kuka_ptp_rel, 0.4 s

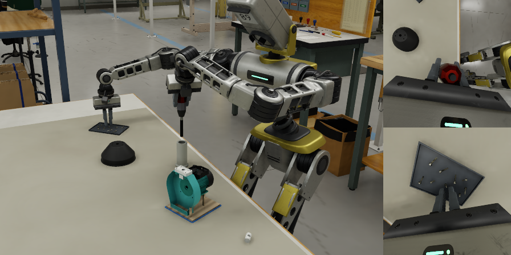R joints 54 82 -65 64 91 -79 93, 360 -626 24, -1 0 -100, 93 -37 -1, 9. L joints 90 1 -70 84 106 -85 -34, 352 -148 239, -24 -44 -87, -88 48 0, 30. Torso joints 323. Base. Camera 1278 920 724, -62 -68 -38, -74 67 1

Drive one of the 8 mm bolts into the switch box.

R: PTP_REL {A1 -1.00, A2 -0.58, A3 -0.40, A4 -0.60, A5 0.32, A6 1.39, A7 -0.15}
R: GRIP(9.6)
L: PTP_REL {A1 0.00, A2 -0.04, A3 -0.01, A4 -0.08, A5 0.00, A6 -0.01, A7 -0.03}
L: GRIP(20.2)
